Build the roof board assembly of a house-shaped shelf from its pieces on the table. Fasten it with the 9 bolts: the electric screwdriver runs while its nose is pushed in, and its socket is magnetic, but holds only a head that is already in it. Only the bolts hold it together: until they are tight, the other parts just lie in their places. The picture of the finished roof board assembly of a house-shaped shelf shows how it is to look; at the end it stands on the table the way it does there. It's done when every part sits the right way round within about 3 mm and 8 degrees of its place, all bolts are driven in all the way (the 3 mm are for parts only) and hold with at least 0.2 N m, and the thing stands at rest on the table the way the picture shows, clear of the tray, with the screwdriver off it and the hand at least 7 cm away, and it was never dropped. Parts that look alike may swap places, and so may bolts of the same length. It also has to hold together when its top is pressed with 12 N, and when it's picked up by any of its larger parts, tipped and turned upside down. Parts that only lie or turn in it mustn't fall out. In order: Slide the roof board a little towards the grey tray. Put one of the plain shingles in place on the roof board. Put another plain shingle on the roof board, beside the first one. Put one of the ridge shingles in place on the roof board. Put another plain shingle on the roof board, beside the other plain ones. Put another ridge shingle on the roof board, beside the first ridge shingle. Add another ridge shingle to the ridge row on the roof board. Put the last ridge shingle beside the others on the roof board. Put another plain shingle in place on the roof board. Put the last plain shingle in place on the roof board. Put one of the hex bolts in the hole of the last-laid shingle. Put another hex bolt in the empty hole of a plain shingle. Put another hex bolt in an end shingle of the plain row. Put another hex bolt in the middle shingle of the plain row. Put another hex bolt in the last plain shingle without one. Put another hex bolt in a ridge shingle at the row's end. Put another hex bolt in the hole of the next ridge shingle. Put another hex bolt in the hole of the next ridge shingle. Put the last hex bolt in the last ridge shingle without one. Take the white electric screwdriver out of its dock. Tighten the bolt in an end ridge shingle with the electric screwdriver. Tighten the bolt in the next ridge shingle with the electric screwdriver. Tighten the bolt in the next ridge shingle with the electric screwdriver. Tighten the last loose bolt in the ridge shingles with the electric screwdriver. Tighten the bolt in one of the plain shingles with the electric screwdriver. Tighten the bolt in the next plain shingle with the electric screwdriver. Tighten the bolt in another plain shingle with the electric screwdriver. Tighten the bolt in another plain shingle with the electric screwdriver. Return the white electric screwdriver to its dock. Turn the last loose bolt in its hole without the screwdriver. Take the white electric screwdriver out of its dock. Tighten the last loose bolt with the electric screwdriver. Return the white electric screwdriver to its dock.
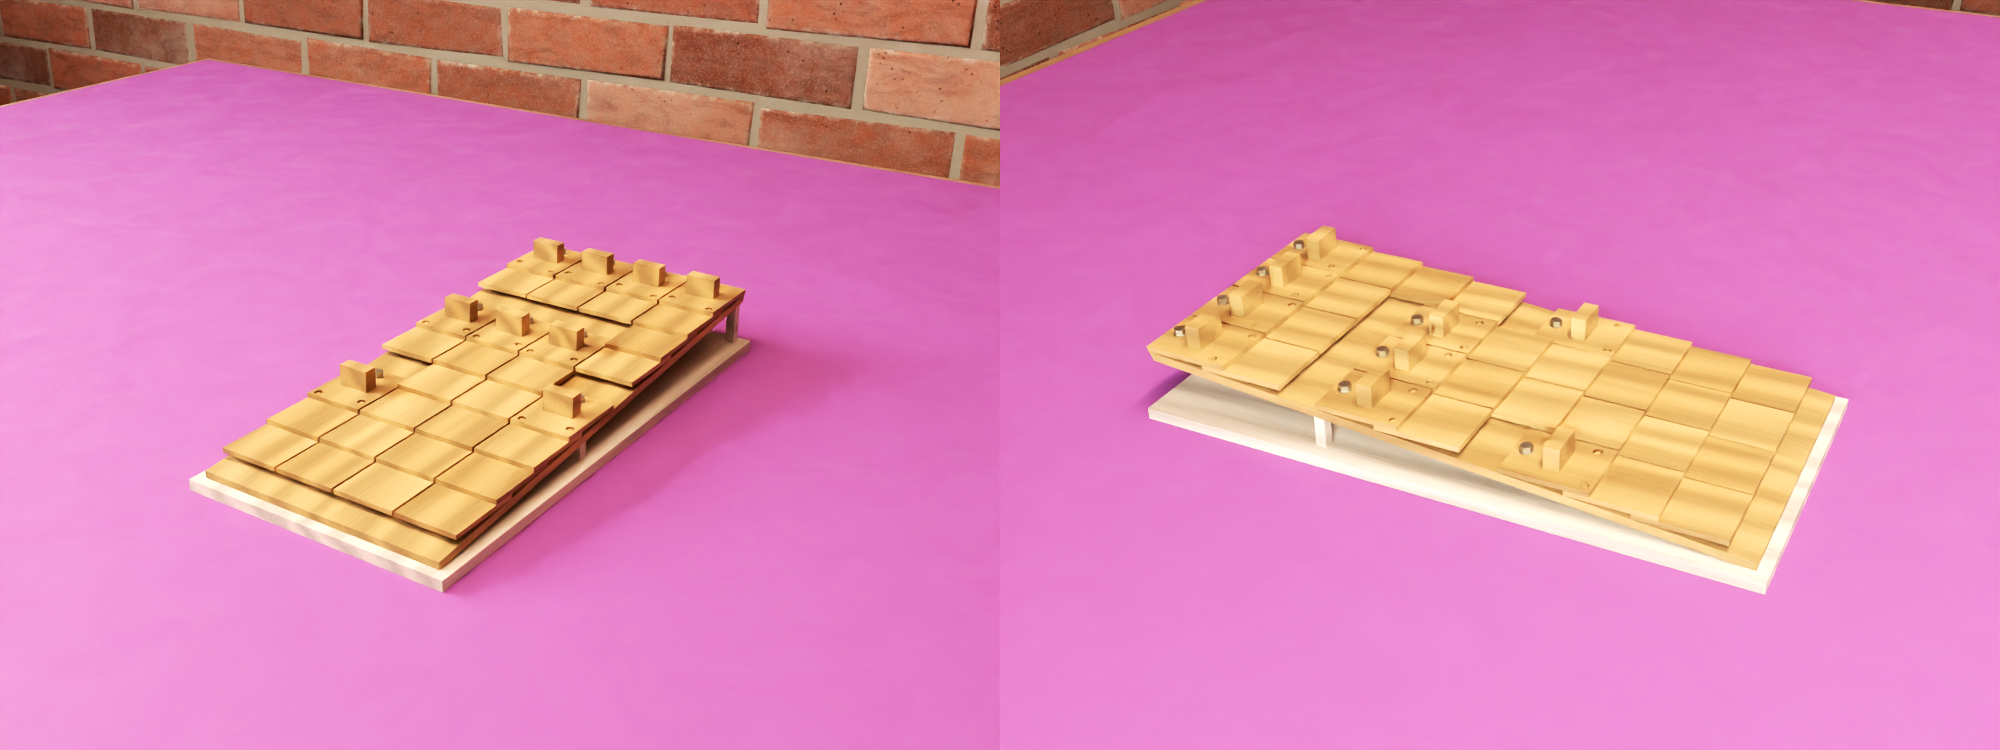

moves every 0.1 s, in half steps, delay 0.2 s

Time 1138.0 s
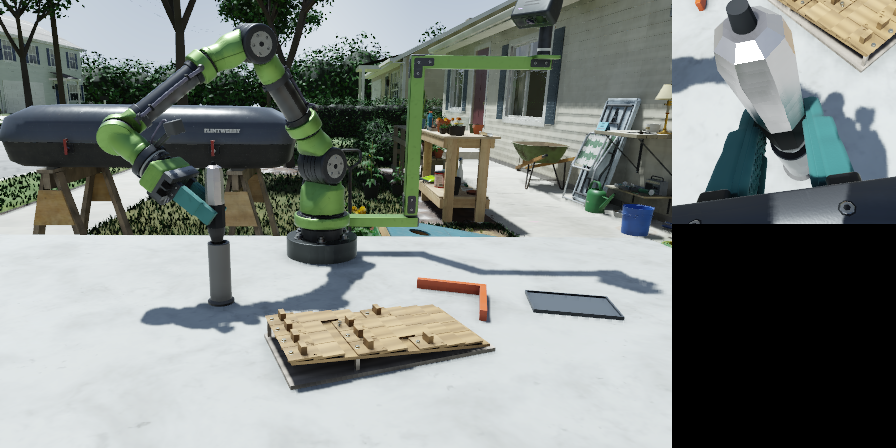C514 R448551466578560483480500402030e459473510

hold
hold
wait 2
R497500500502500501518
hold
hold
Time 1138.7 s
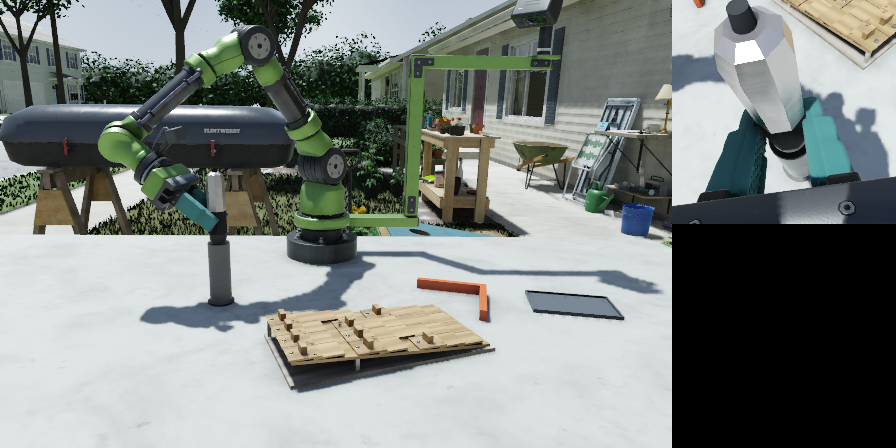C514 R449553466579559483480500402030e458474509

hold
R499500502499500502512
R490492502
R477482502500500500500
R465472508
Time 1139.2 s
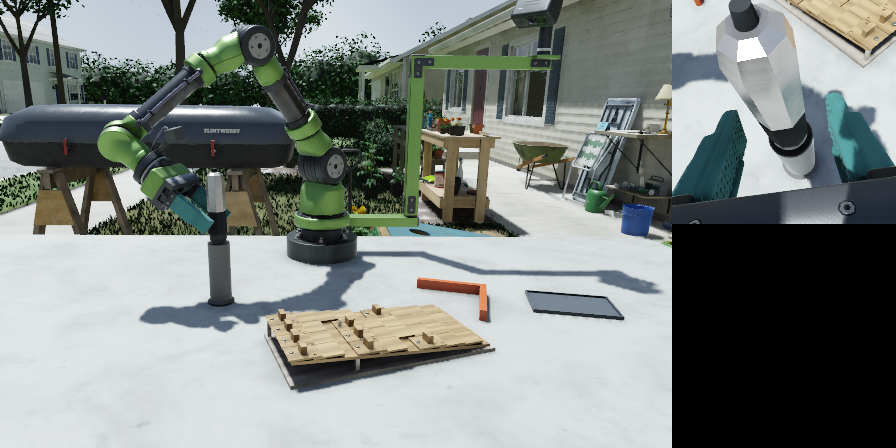C514 R448553466578560483480500402060e458474509

R456466513
R451464512
R454466509
R464474507
R476484504
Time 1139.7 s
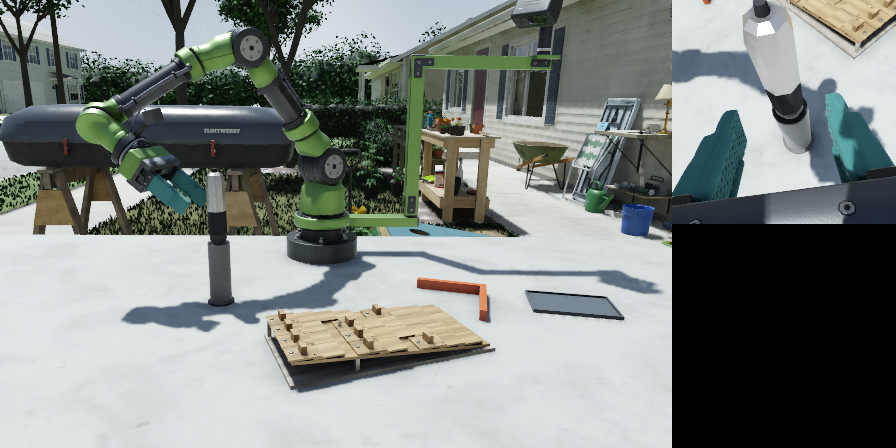C514 R439545469578560484479500402060e454475512

R487492500
R496498499
R500500500
hold
hold
hold
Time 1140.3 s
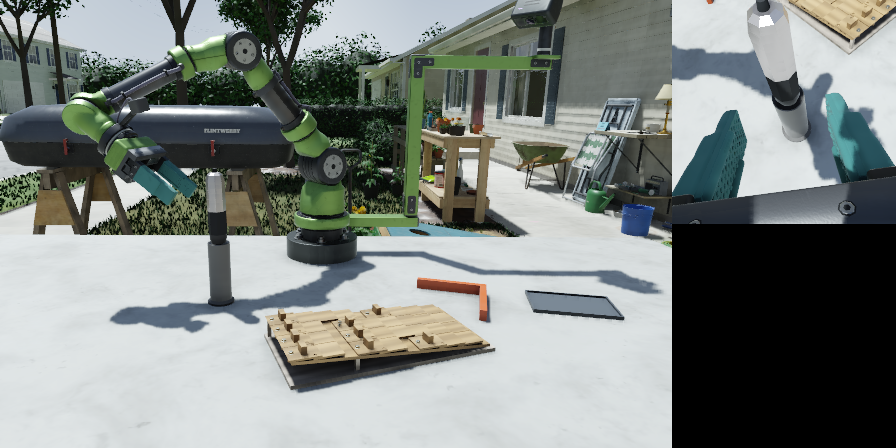C514 R433541469578560484480500402060e451477513

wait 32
R500500500500500500460
R505502484500500503460
R513504459502498507460
R522506432504496514500
R527508413503494518460
R532510404504494521500
R532512400502496523500
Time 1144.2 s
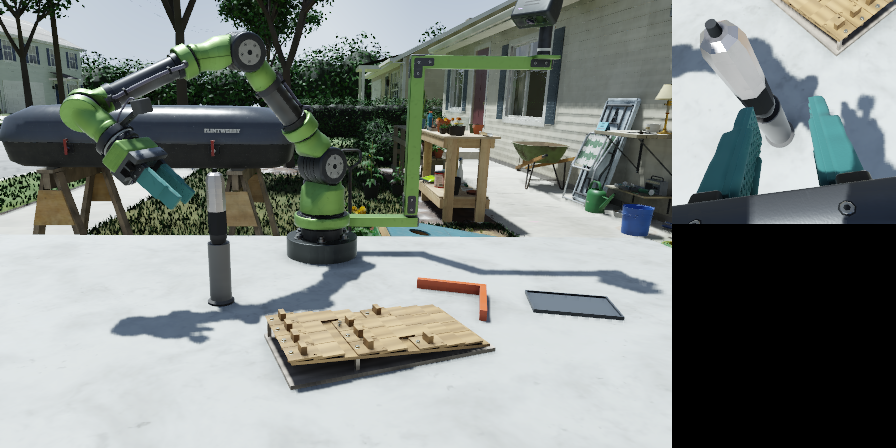C514 R436542459574566487482501402030e453477509

R535512400501496524500
R541510402503494525500
R546510406503494525500
R548512413501494527500
R554514415502494530500
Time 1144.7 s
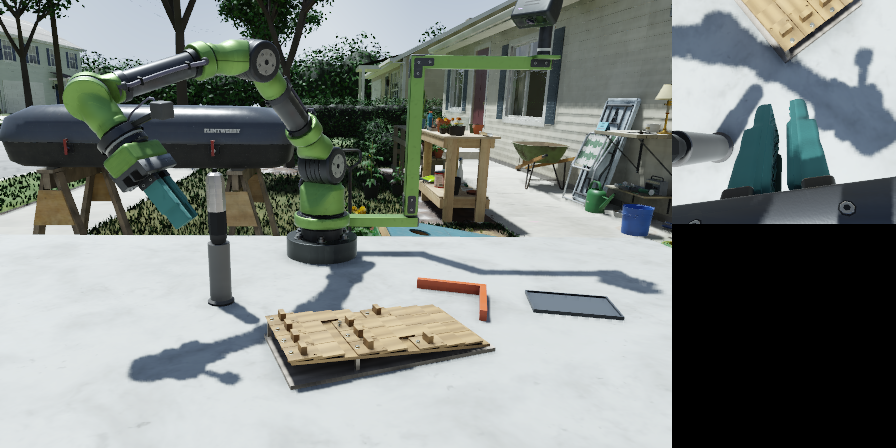C514 R446545432559581493488500401011e461482495

R561518413502492533500
R571522429502492533500
R581526455502492535500
R584528486499490536500
R585530513499490533500
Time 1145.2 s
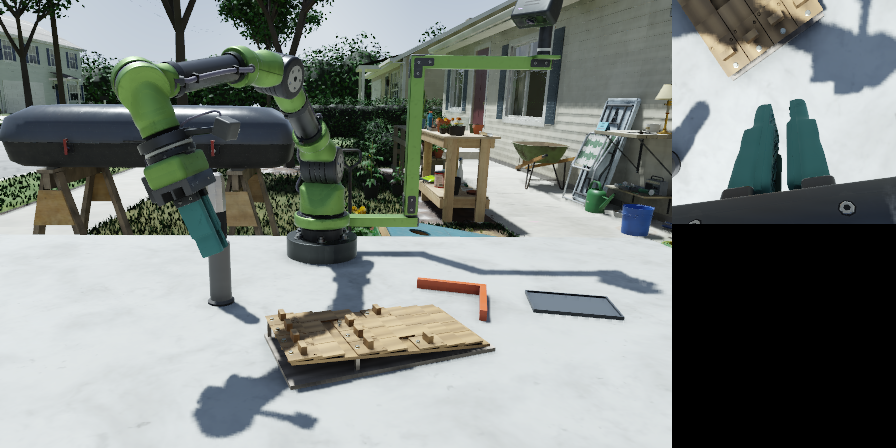C514 R463550411534594499495500400011e474489483

R583530534499492530500
R581530546500494528500
R580530550500494526500
R580530550500494526500
R567534544499494523500
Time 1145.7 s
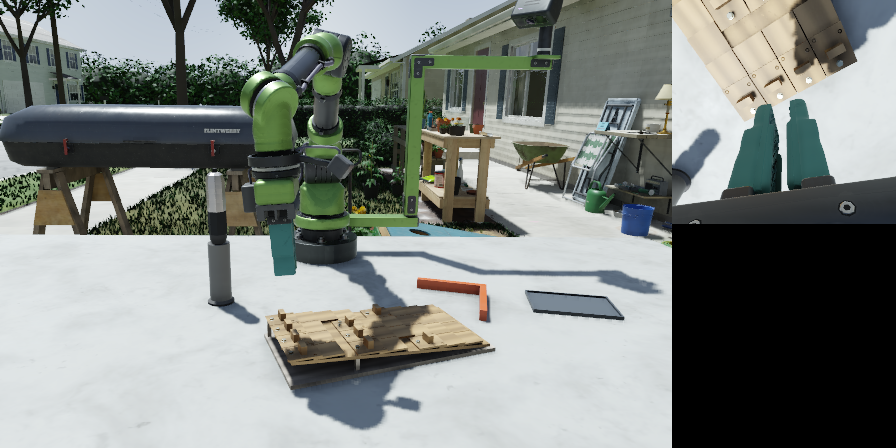C514 R484558416508600500502500400011e496479489

R550540533500494516500
R529546521500498510500
R514554511
R506550505
R502538501
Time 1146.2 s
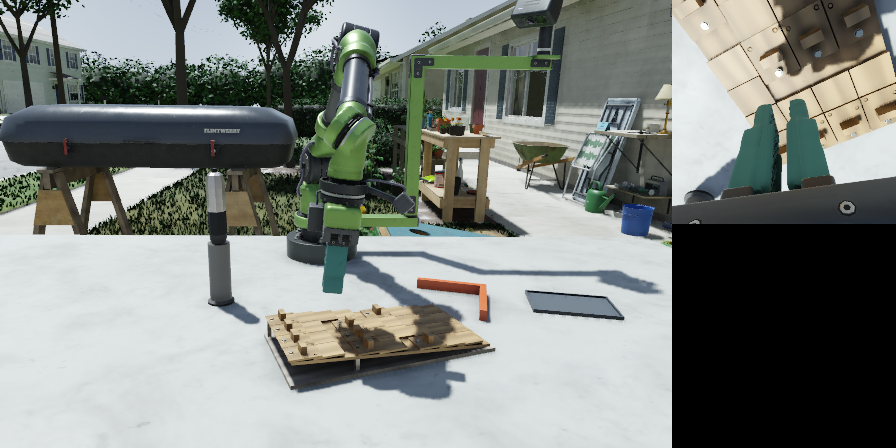C514 R500569427490599499507500400011e509476497

R500524500
R500516500
R500508500500498500500
hold
hold
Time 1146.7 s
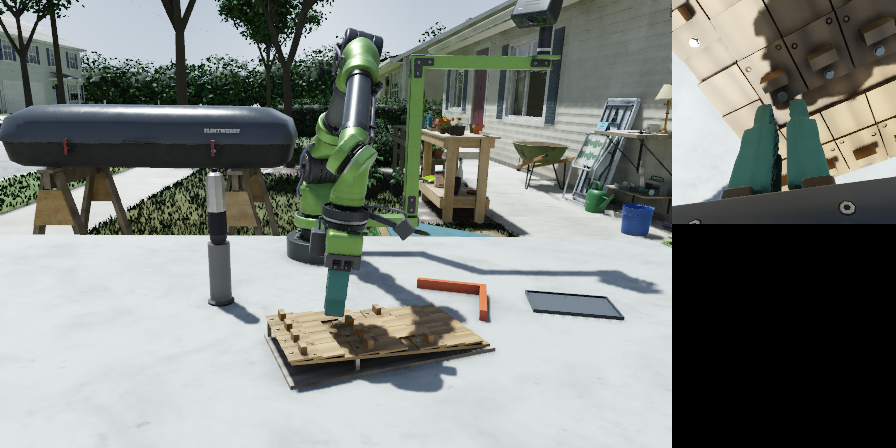C514 R500577427490599499507500400011e510479493

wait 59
R500502500498502499500
R500504500493502496500
R499504502487502497500
R500506500486502499500
R500506497486500499500
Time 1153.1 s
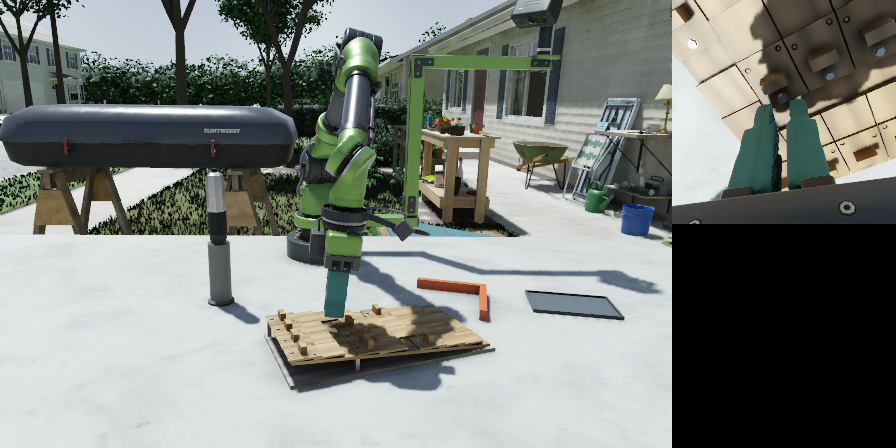C514 R500578427491600497507497400011e510478494

R500506497490500500500
R498506499496500499500
R498506499
R498506499
hold
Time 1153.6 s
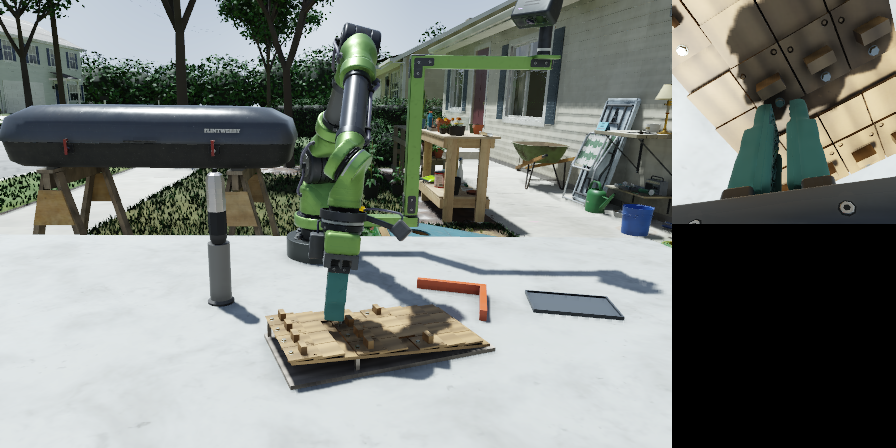C514 R500579427492599487506487401011e509476496

R500502500
R500504500
hold
hold
hold
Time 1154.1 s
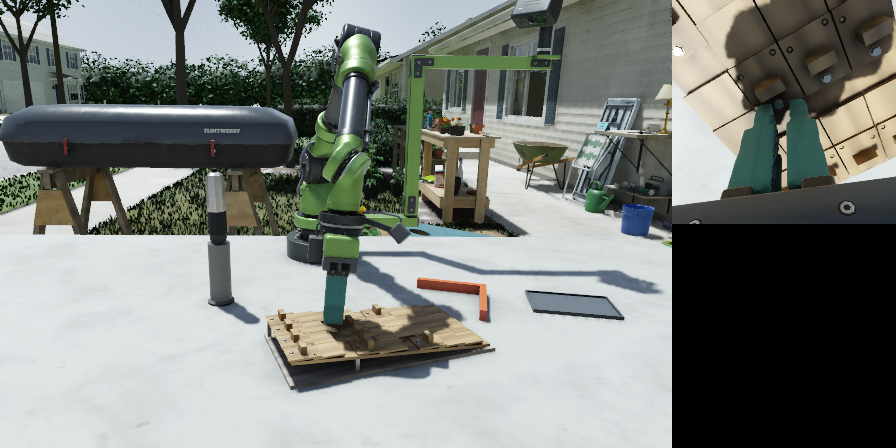C514 R500581427492599487506487401011e509476496

R500500500
hold
hold
R500500500500500500496
hold
hold
hold
hold
R500500500
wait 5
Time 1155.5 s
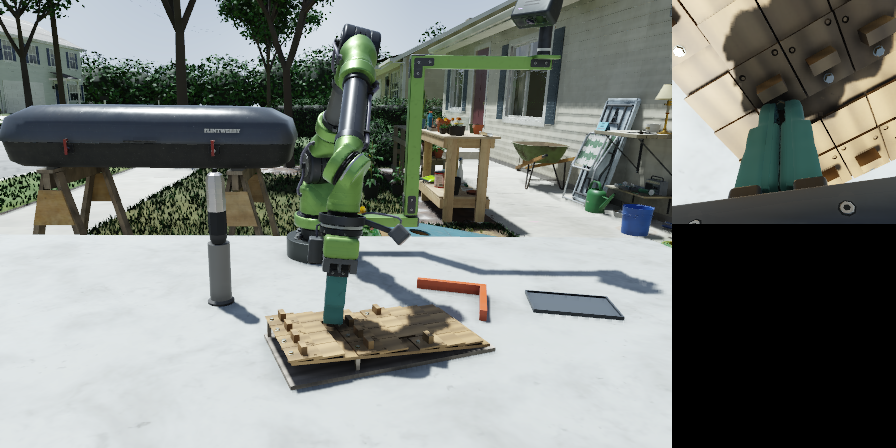C514 R500581427492599487506487401005e509476496

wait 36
R500502500
R500504500
R500504500
R500504500
hold
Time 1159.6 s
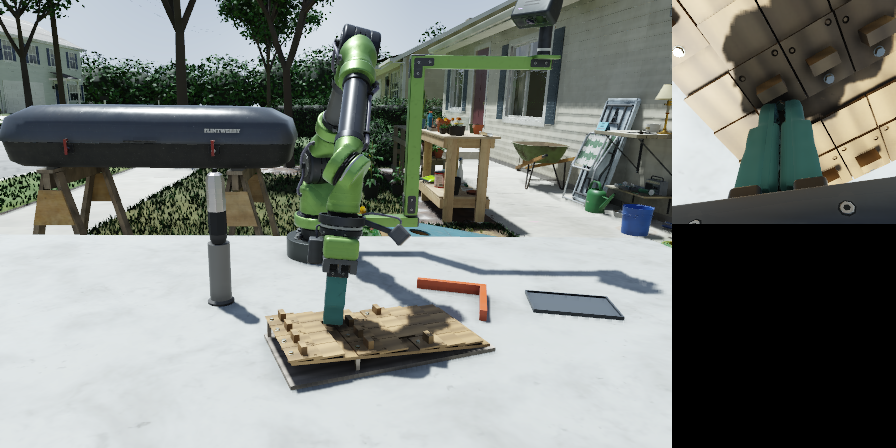C514 R500581427492599487506487401005e509477496

R500504500500500500495
hold
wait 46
R500506500499496502500
R500506500500488503500
R500506500502478504500
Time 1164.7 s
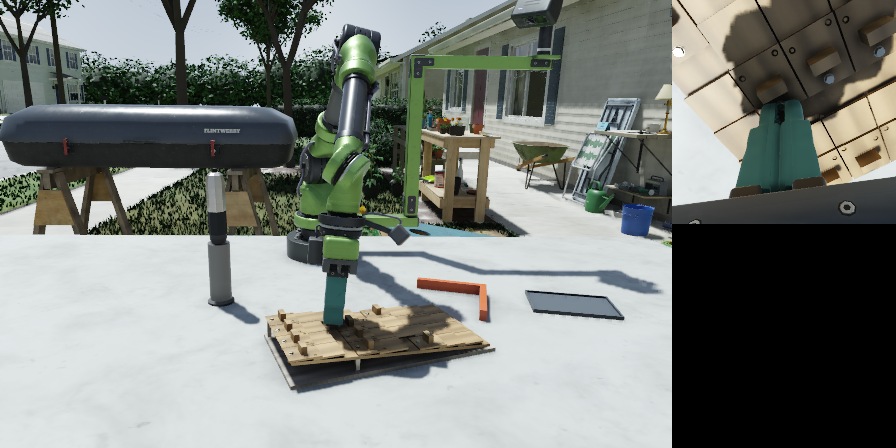C514 R500581427492599487506487401005e509476496

R500506500502474504500
R500506500505474504500
R501506498505474504500
R501506498502474504500
R501506498502472504500
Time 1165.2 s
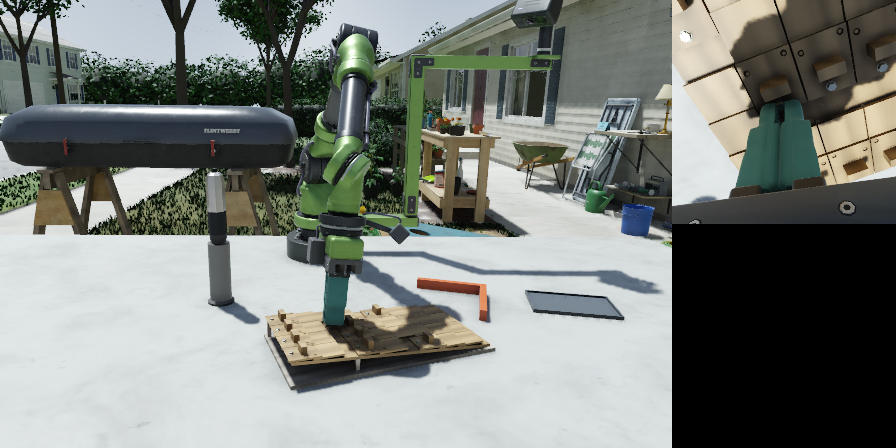C514 R500581426492599486521487403005e508476495

R501506498502472504500
R501506498502474504500
R500506497502474504500
R500506497503474505500
R500506497503474505500
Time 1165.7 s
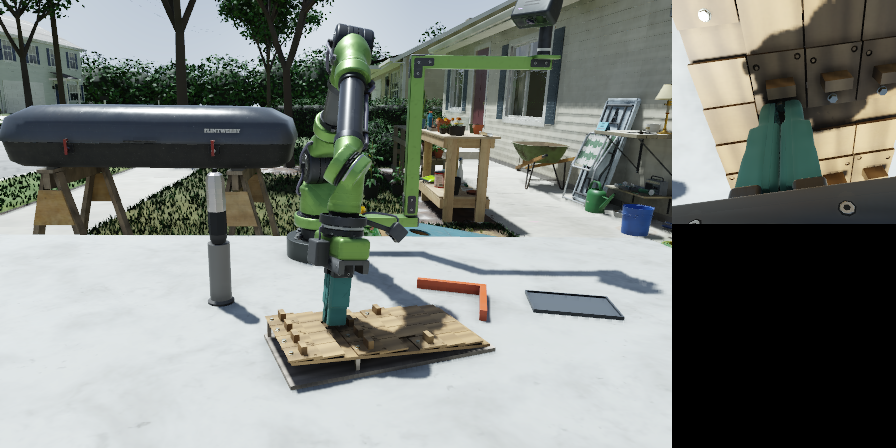C514 R500581426492599486546491412005e506476495

R500504497502474504500
R500504497502474504500
R501506498502472504500
R501506498500476503500
hold
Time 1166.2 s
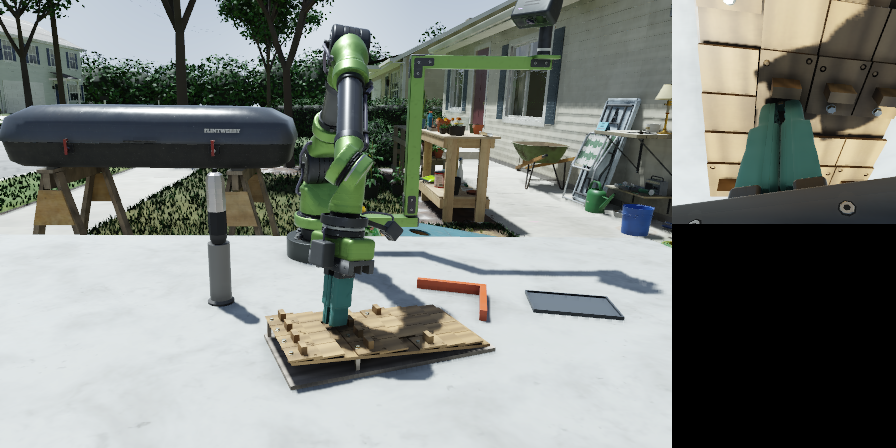C514 R501581425492599487565495424005e505476494

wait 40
R500504500
R499502502
R499500502
R500500500
R500500500502500501514
R500500500502500501505
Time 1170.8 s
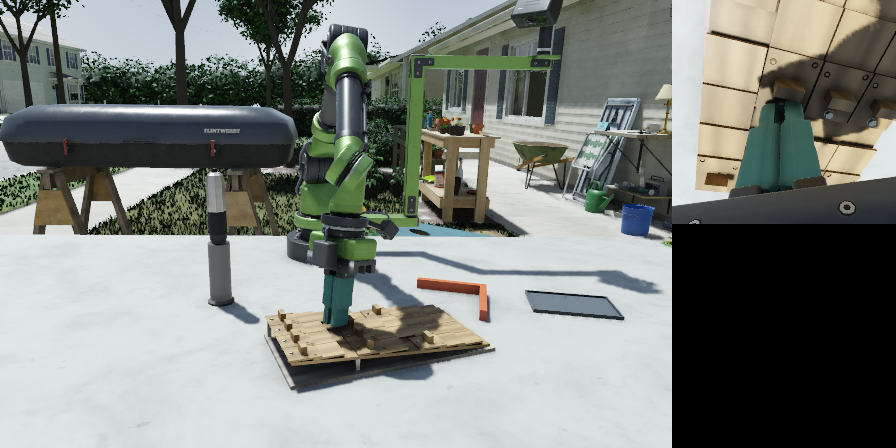C514 R501581425492599486573496432005e504476494

hold
hold
hold
hold
hold
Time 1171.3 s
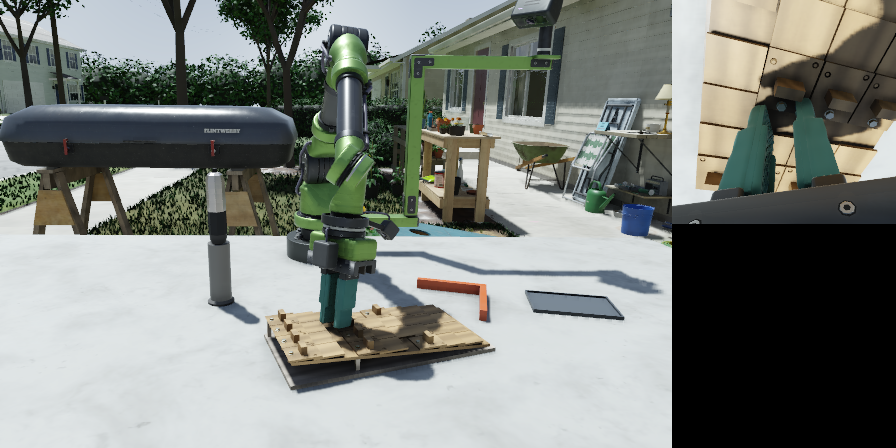C514 R501581425492599487573497432012e504476494

hold
R500498500
hold
R499498502498508499500
R499498502498520496500
R499500502498530496500
R499502502498534496500
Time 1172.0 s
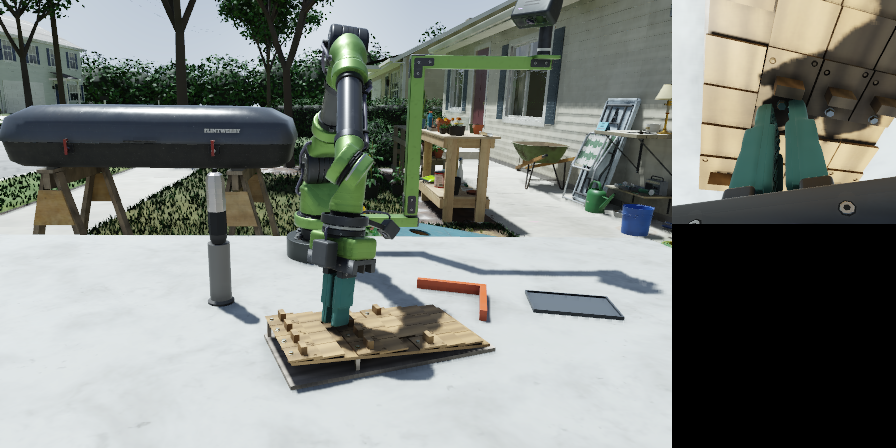C514 R501581425492599486571496430010e504476494

R500502503497534495500
R499500504497532495500
R497500503498532496500
R497500503498534496500
R499498502497534495500
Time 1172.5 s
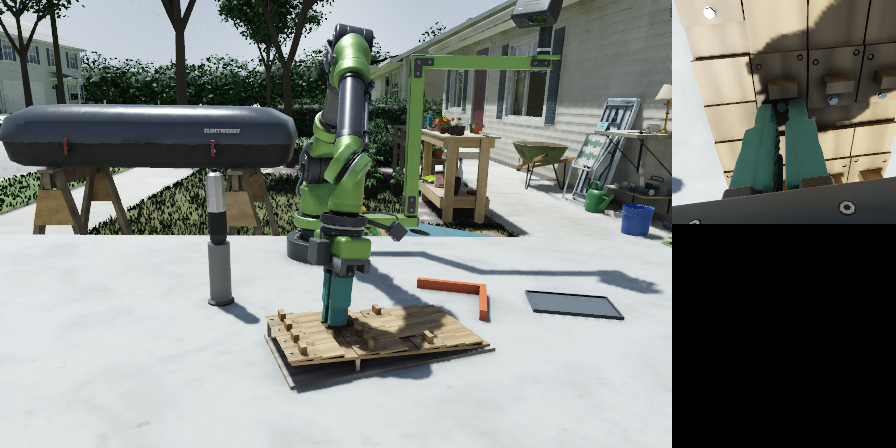C514 R500581426492599486545491411010e506476495

R499498502497532495500
R500500503498532496500
R499500504498532496500
R497500503497526497500
hold
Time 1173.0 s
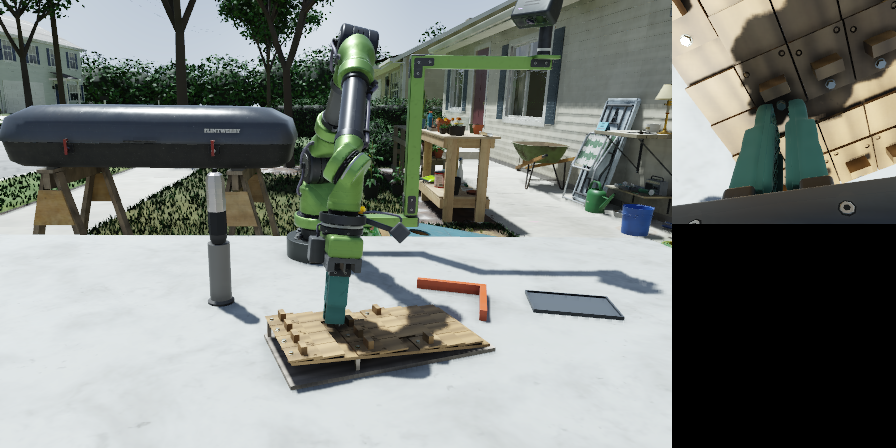C514 R500580427492599487514488402010e508476496

hold
hold
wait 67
R500502500500502500500
hold
R500500500500502500500
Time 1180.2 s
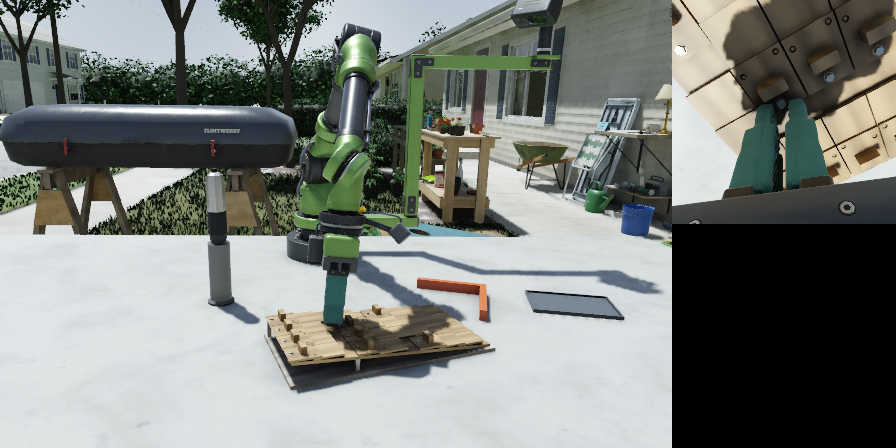C514 R500580427492599486506487401010e509476496

R500500500
R500500500500502500497
hold
hold
hold
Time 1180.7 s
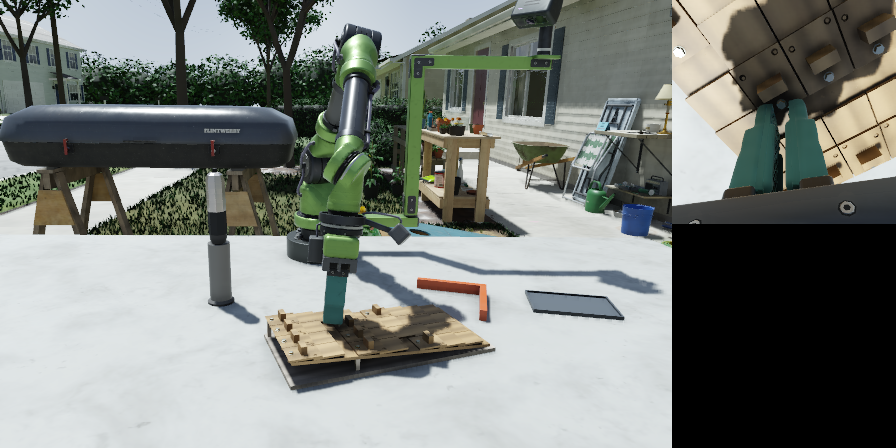C514 R500581427492599486504487401010e510476496

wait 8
R500502500
hold
R501504498
R501506498
hold
R501504498
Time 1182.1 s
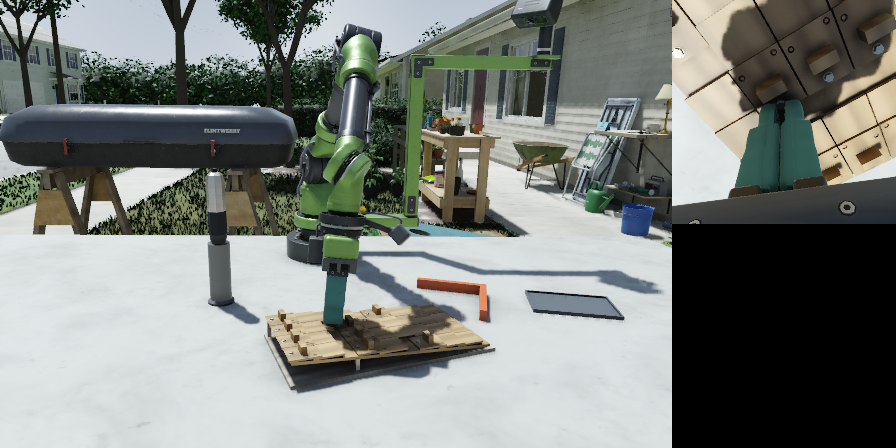C514 R500581427492599486504487401006e510476496

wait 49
R500508497
R498510499
R498512499
R498514499500500500500
R498516496
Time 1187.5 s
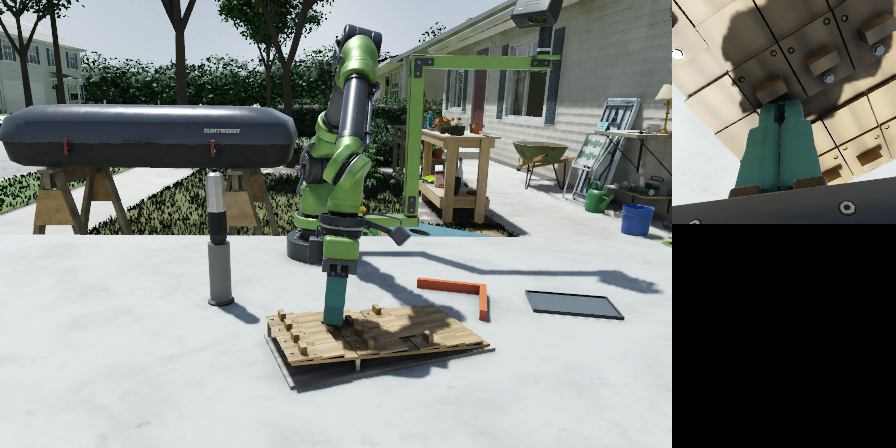C514 R500581427492599486504487401005e510477496

hold
hold
hold
hold
hold
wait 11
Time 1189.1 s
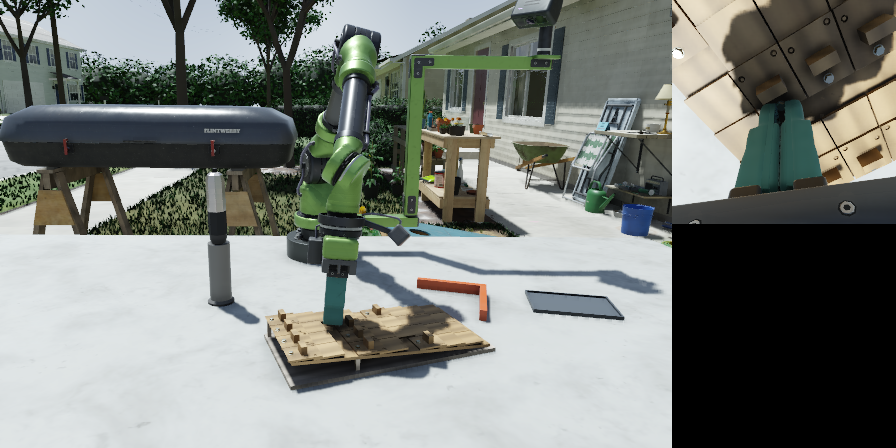C514 R500581427493599487504487401005e509477495

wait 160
R498514499
R498510499
R498506499
R498504499
R500502500
hold
R500500500
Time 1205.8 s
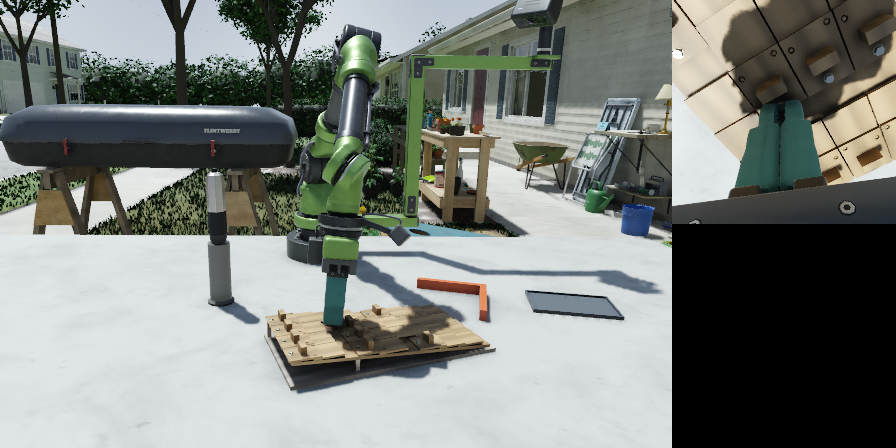C514 R500581427492599487504487401005e510477496

R500500500500500500506
hold
hold
hold
hold
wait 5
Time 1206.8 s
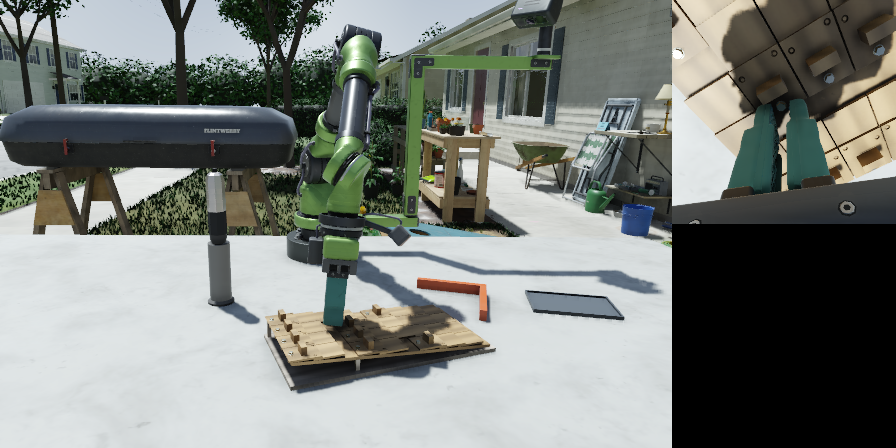C514 R500581427492599487504487401011e510477496

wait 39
R500498500
hold
hold
R500500500500500500489
hold
hold
hold
hold
hold
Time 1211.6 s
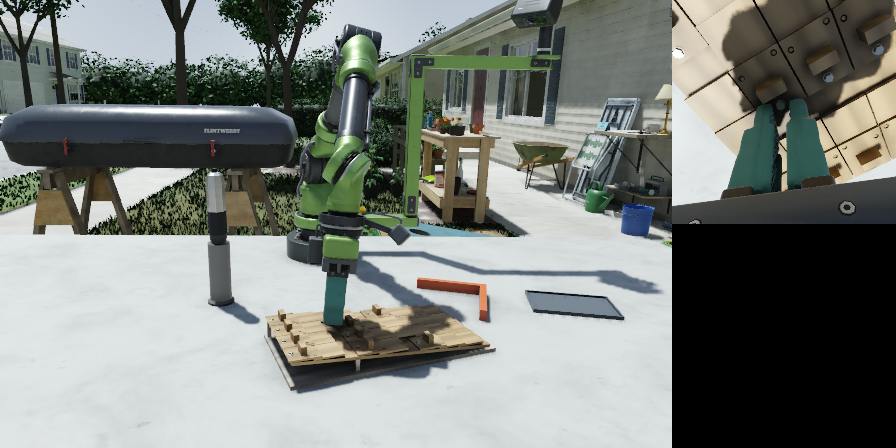C514 R500581427492599487504487401006e510477496

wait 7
R500502500
R498506499
R498508499
R498510499
R498512499
R498516499
R500518497
R501520498
hold
R500522500
hold
hold
hold
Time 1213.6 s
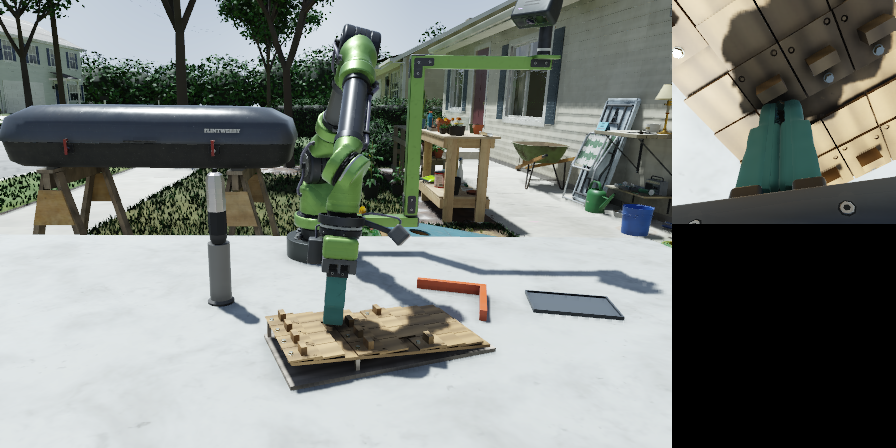C514 R500581427493599486505487401005e509477496

hold
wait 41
R498524499
R498524499502498501500
R500524497500490503500
R498524496502484504500
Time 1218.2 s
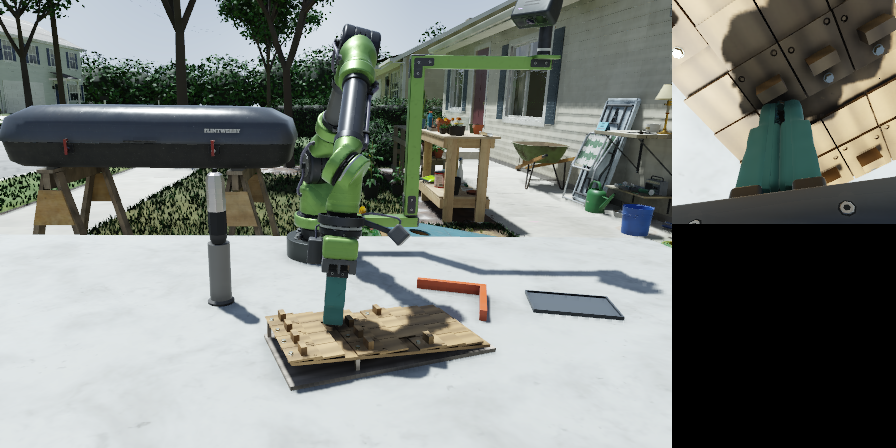C514 R500581427493599486505487401005e509477496

R498524496502480504500
R498524496501478506500
R498524496501478506500
R498524496501478506500
R498524496502478504500
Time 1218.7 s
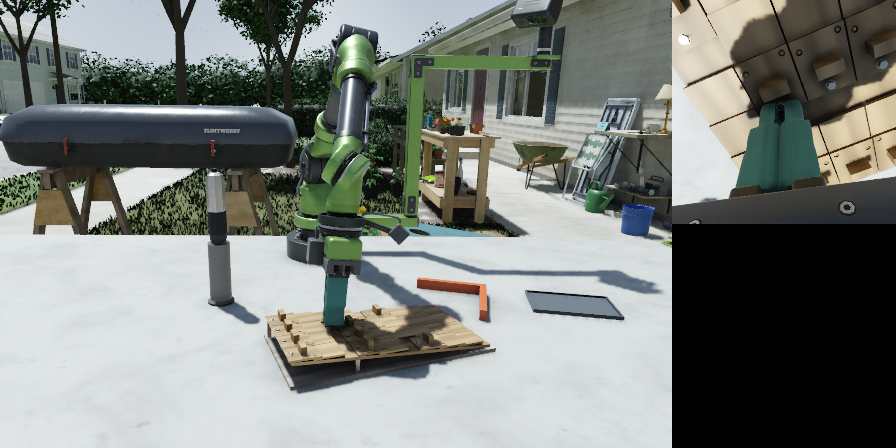C514 R500581426493599487520488403005e508477495

R497524497502478504500
R500524497501478506500
R500524497501478506500
R498524496501476506500
R498524496502476504500
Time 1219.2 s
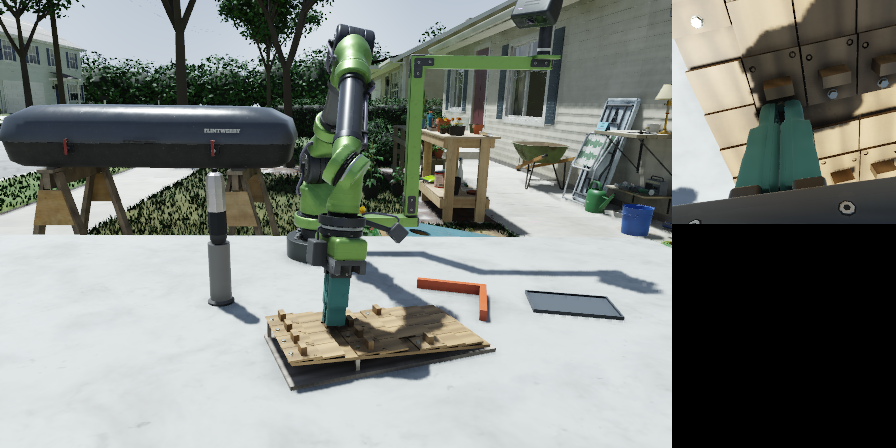C514 R500581426493599486538490408005e507476495

R498524496502478504500
R499524494501478506500
R499524494501478506500
R499524494501476506500
R499522494501476506500
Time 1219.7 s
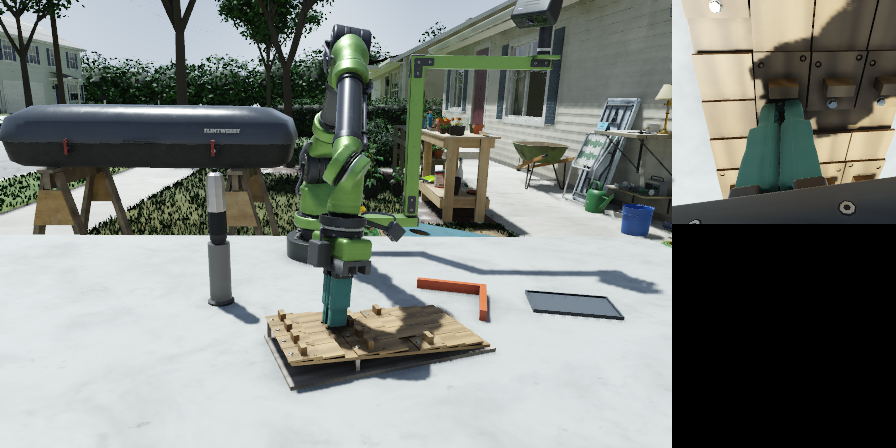C514 R501581425493599487555493417005e505477494

R499522494499478504500
R498522496499478504500
R498522496499480504500
R498522496500488503500
hold
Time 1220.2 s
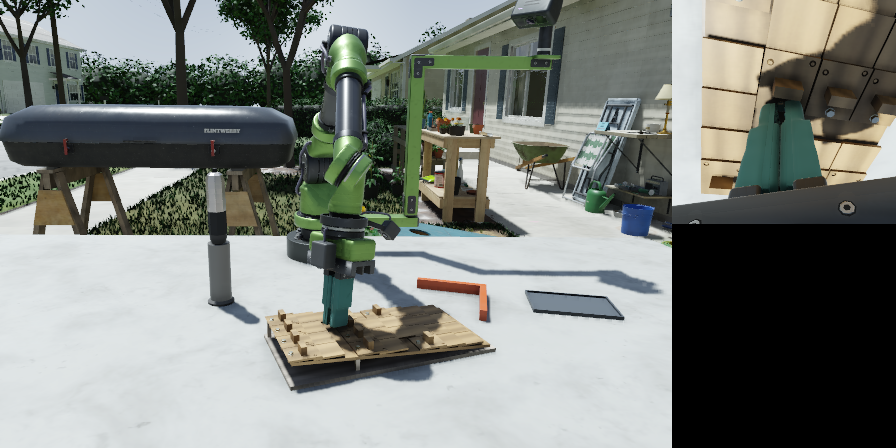C514 R501581425493599487570496429005e504477494

R497522497499498502500
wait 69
R498520499
R500514497
R500510497
R500506497
R498504499
R498502499
R498500499
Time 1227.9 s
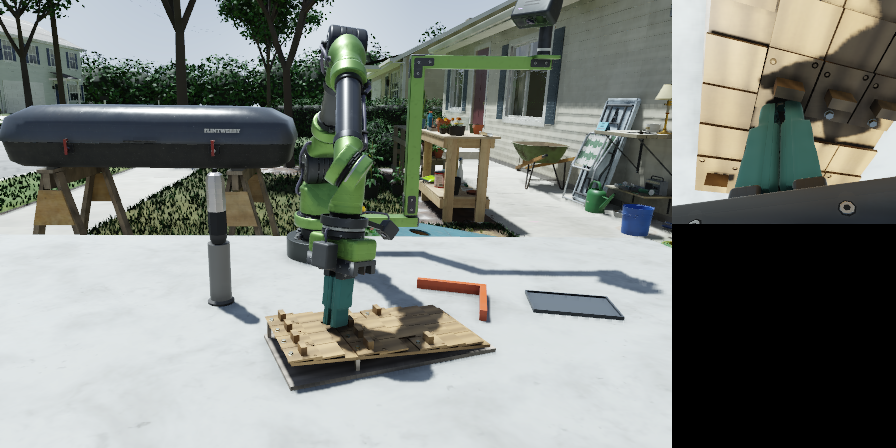C514 R501581425493599487573496431005e504477494

R497500500499500502514
R497500500499500502505
hold
hold
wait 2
R502500501
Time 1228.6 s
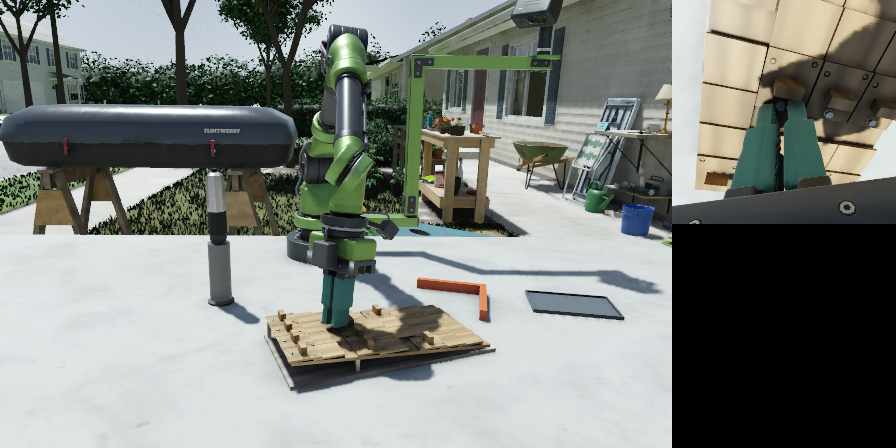C514 R501581425492599486573496432010e504476494

R502498501
hold
R500498500500512497500
R499498502498526496500
R497500503498532496500
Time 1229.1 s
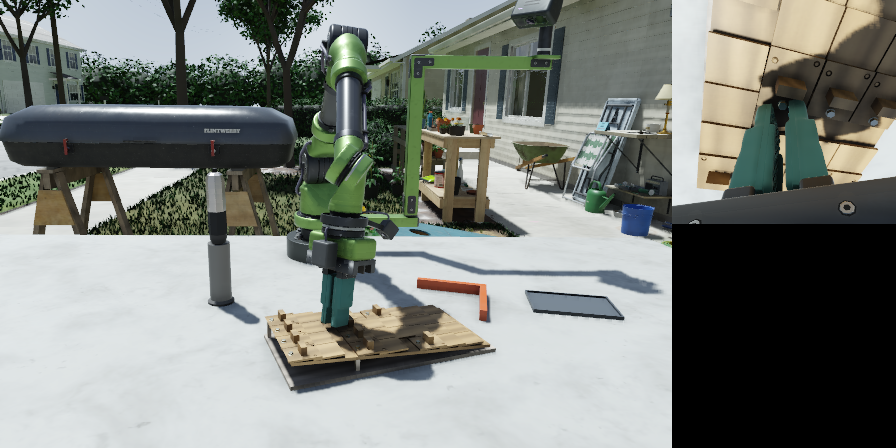C514 R501581425492599486572496431010e504476494

R497500503498534496500
R497500503497534495500
R499500504497534495500
R500500503498534496500
R500502503498534496500
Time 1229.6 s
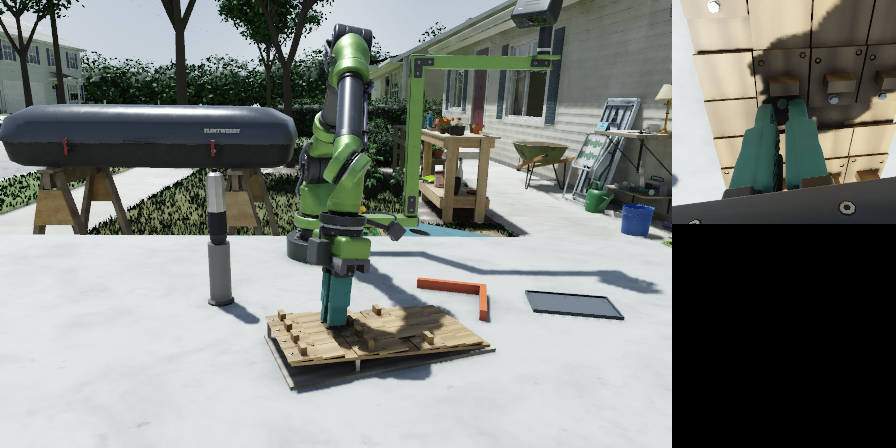C514 R500581426492599486548492412010e506476495

R500502503497534495500
R499502502497534495500
R502500501498534496500
R499498502498532496500
R499500502497520497500
